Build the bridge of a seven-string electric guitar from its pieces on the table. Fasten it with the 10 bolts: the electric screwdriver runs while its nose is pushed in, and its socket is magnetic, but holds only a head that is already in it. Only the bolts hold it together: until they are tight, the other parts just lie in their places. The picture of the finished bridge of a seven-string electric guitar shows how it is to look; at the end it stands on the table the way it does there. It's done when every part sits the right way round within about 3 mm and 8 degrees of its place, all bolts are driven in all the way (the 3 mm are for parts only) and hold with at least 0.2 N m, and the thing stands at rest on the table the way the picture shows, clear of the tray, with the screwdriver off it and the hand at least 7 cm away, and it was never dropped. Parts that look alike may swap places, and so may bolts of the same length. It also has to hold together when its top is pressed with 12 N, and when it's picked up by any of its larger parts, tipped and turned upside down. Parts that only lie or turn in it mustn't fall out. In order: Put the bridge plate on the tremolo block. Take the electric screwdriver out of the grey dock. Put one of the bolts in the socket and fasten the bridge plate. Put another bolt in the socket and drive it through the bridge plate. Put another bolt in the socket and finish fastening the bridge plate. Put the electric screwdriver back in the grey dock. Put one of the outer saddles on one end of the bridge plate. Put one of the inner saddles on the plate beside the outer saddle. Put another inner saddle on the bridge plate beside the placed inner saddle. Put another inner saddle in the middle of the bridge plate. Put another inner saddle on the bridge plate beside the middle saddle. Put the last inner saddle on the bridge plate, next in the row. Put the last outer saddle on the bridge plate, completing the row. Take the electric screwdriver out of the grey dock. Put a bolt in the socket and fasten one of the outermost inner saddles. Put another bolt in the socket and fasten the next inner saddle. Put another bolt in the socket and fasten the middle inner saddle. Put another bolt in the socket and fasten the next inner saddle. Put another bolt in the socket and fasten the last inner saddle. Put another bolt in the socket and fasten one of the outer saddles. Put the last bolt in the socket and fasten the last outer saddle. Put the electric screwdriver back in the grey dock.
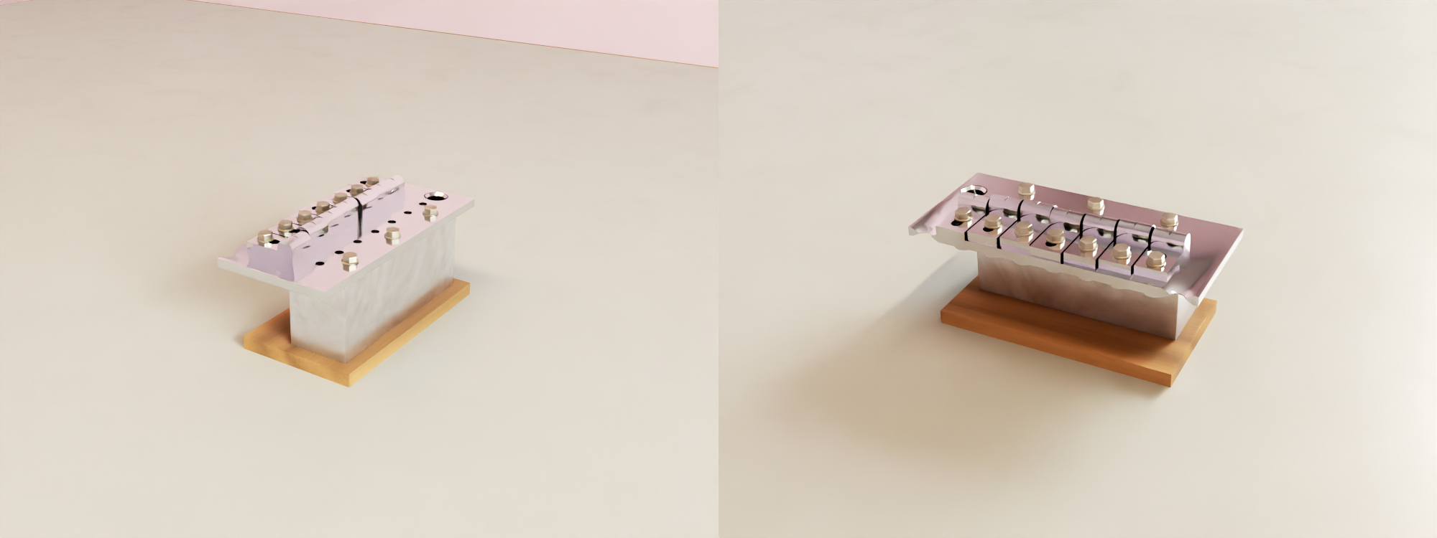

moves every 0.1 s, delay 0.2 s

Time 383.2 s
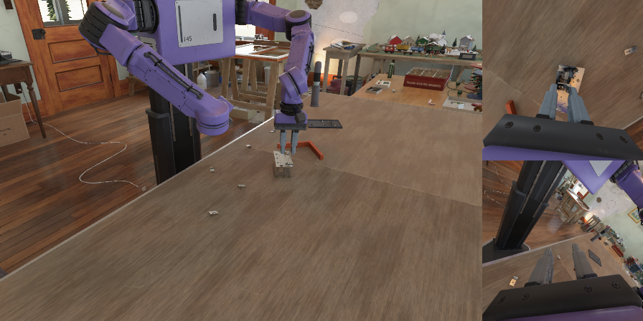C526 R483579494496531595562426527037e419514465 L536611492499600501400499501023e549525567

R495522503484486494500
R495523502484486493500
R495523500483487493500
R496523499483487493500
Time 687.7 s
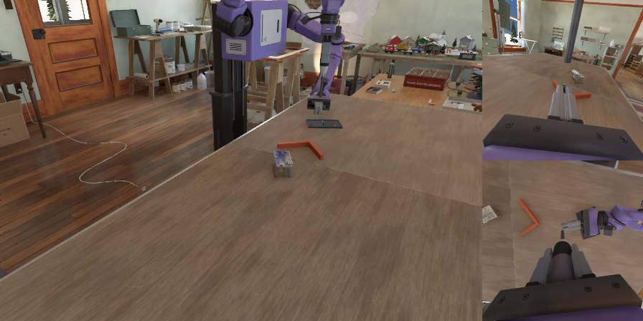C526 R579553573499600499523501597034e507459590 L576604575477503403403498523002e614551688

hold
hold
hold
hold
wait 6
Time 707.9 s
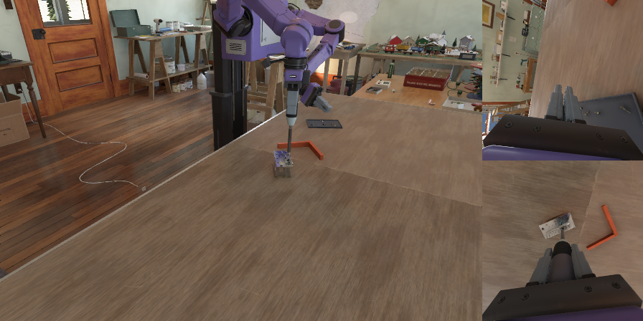C526 R539577498499600498523502597034e492485556 L592608591559545433463589528008e611538676

L505505506521502495500
L504506506522503496500
L503505506522505497500
L503506507521506498500
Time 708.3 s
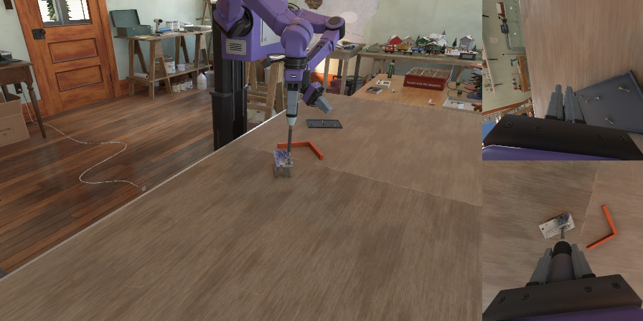C526 R539577499499600498523502597034e492485556 L593610594561558446470580552008e610534674

L503506507521506499500
L503506506521507500500
L502505506521508501500
L502504506520509502500
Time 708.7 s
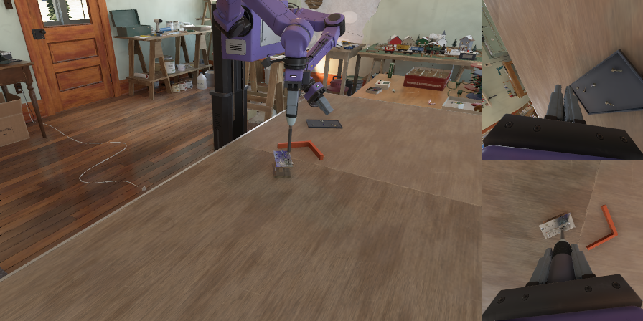C526 R539577499499600498523502597034e492485556 L594612595559568457476566571008e610531673

L502504506519509502500
L502505506519510503500
L501506506519511504500
L501505505518511505500
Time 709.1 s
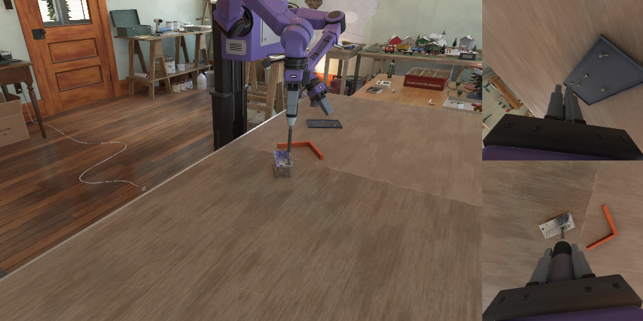C526 R539577499499600498523502597034e492485556 L595613597552580471485543589008e610528672

L500505505518512505500
L500505505517512506500
L500505504516513507500
L500505504516513508500e499505500
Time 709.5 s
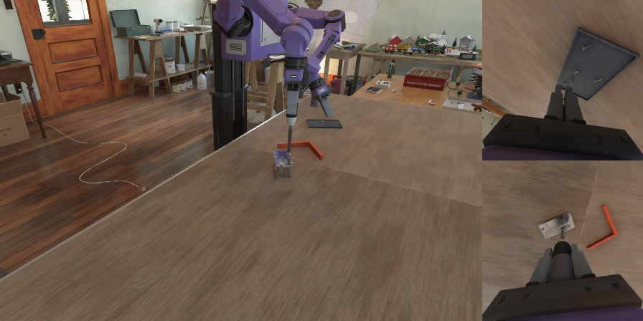C526 R539577499499600498523502597034e492485556 L596615599543589483497520598008e609527671

Re499500500 L499506503515514508500
L499509503511511506500
L499512502507507504500
L499509501
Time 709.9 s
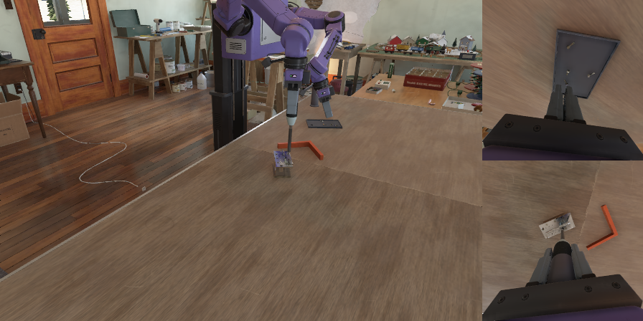C526 R539578499499600498523502597034e492485556 L596618600533594493512503599008e609530671

hold
hold
hold
hold
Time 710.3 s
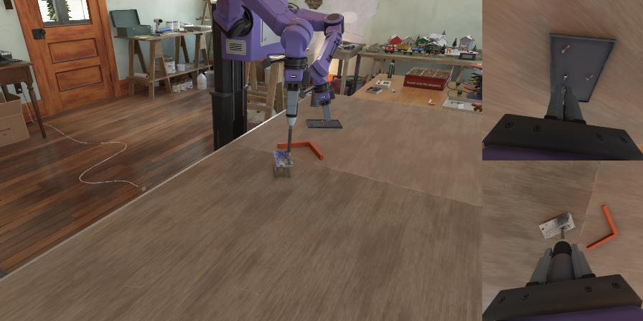C526 R539577499499600498523502597034e492485556 L596620600531595495515500599008e608531671

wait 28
L500502501
L500504501
L500505501
L500505500500499500500
L500505500
L500506500
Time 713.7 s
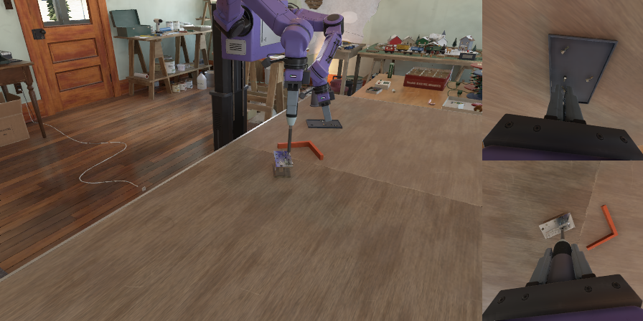C526 R539577499499600498523502597034e492485556 L596621600531595495515500599008e608532670

L500505501
L500505501
L500504501
L500505501
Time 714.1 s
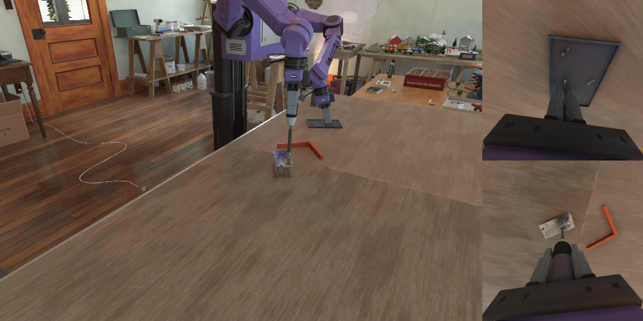C526 R539577498499600498523502597034e492485556 L596623600531595496514500599008e607533670

L500504501
L500504501
L500503501
L500503501
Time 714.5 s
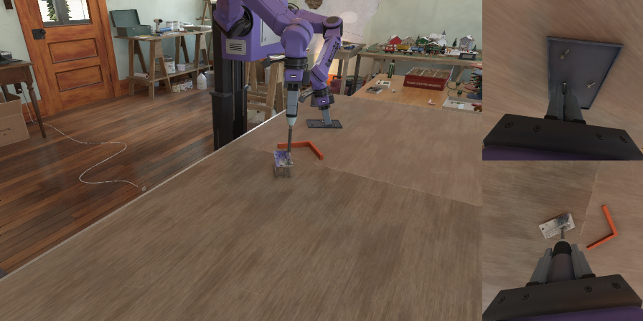C526 R539577499499600498523502597034e492485556 L596625600531595496514500599008e607535670

L500503501
L500503501
L500500501
hold
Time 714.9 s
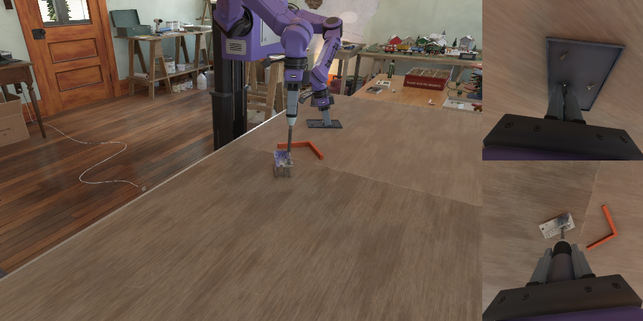C526 R539577499499600498523502597034e492485556 L596626600531595496514500599008e607535670

hold
hold
hold
hold
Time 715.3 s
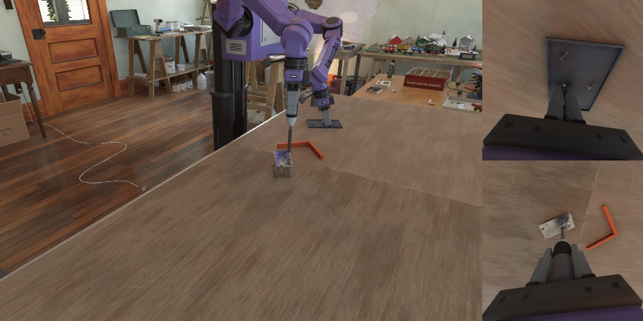C526 R539577499499600498523502597034e492485556 L596626600531595496514500599008e607535670

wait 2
L500499500500500500503
L500499500500500500503
L499499500500500501497
L498499501500500505500
L497500501501500508500
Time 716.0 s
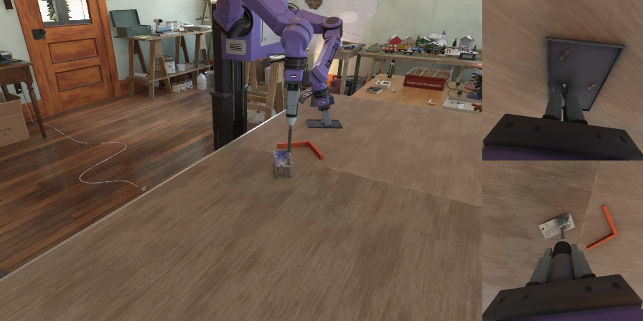C526 R539577499499600498523502597034e492485556 L596626600531595496514500599011e607535670

L497500501501500510500
L496501501501500510500
L496501501501500510500
L496500501502500510500
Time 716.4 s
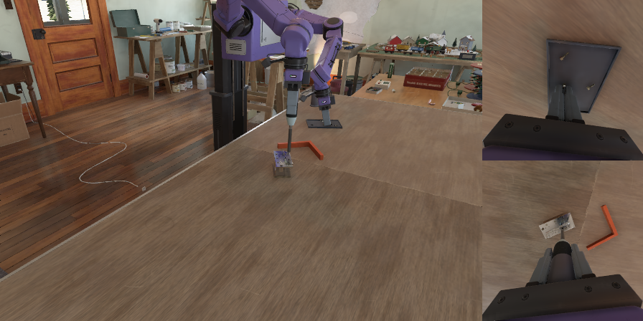C526 R539577499499600498523502597034e492485556 L595626600523597497514500599005e608536672

L496500501502500510500
L497501501502500510500
L499502501501500509500
L500501501501500508500
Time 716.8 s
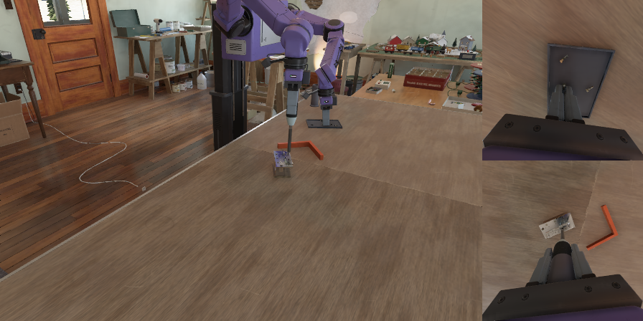C526 R539577499499600498523502597034e492485556 L594626600511599499514500599005e609538673

L500501501
L500501501
L500501501
hold
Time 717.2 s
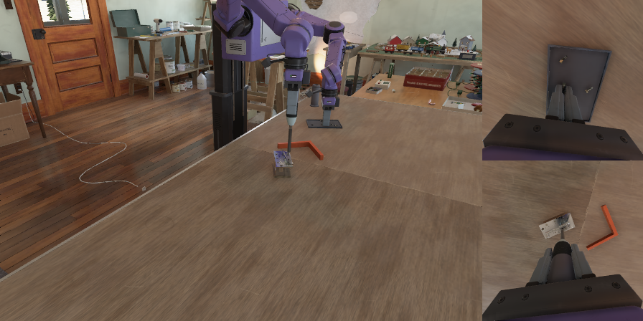C526 R539577499499600498523502597034e492485556 L594627600501600500514500599005e610540675

L500500501500500500495
hold
hold
hold
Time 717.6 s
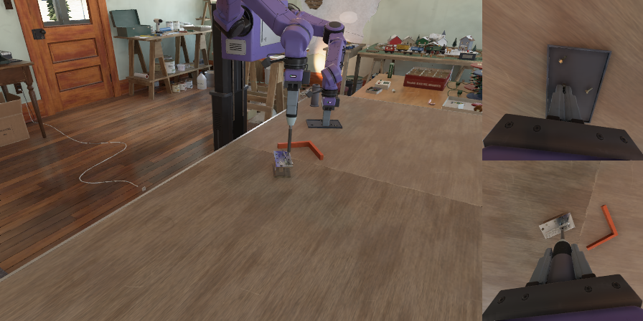C526 R539577499499600498523502597034e492485556 L594627600500600500514500599002e610540675

hold
hold
hold
hold
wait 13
